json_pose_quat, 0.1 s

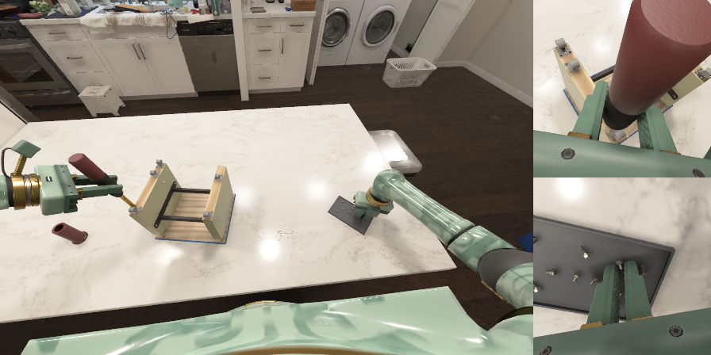R 404 -402 15, 0 0 -100, -33 -94 0, 7. L 430 340 295, 48 -63 -61, -80 -60 0, 29. Base. Camera 116 -8 680, 61 -6 -79, -11 -99 0
{"right": {"position": [0.404, -0.402, 0.015], "rotation": [0.001, -0.986, 0.167, 0.001], "gripper": 0.007}, "left": {"position": [0.430, 0.340, 0.295], "rotation": [0.197, 0.803, -0.398, 0.398], "gripper": 0.029}, "base": [0.000, 0.000, 0.000]}

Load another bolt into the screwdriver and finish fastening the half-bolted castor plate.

{"right": {"position": [0.405, -0.402, 0.016], "rotation": [0.001, -0.985, 0.171, 0.001], "gripper": 0.000}, "left": {"position": [0.429, 0.340, 0.291], "rotation": [0.198, 0.804, -0.399, 0.394], "gripper": 0.000}}
